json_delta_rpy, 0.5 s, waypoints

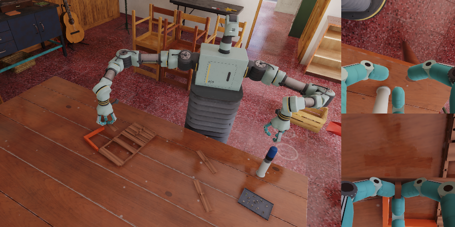R 366 -619 58, 0 0 -100, 87 49 0, 7, tips 0 -12 133, 10 6 134, -10 5 133. L 346 334 138, -4 2 -100, -50 87 3, 29, tips 0 23 133, 19 -12 133, -19 -11 133. Base. Camera 1312 -162 997, -77 -7 -64, -15 99 8

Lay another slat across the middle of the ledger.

{"right": {"position": {"x": -1.4, "y": -1.0, "z": -0.3}, "rotation": {"roll": 0.1, "pitch": 0.0, "yaw": -0.1}, "grip": 0.00, "thumb": {"thumb_x": 0.0, "thumb_y": 2.8, "thumb_z": -1.5}, "index": {"index_x": -2.9, "index_y": -4.0, "index_z": -2.1}, "middle": {"middle_x": 1.0, "middle_y": -0.6, "middle_z": -1.0}}, "left": {"position": {"x": -0.6, "y": -1.0, "z": 1.0}, "rotation": {"roll": 0.1, "pitch": -0.1, "yaw": -0.1}, "grip": 0.20, "thumb": {"thumb_x": 0.0, "thumb_y": 0.1, "thumb_z": 0.0}, "index": {"index_x": 0.0, "index_y": -0.1, "index_z": -0.1}, "middle": {"middle_x": -0.1, "middle_y": 0.0, "middle_z": -0.1}}, "base": {"forward": 32.3, "left": 111.4, "turn_left": 3.6}}
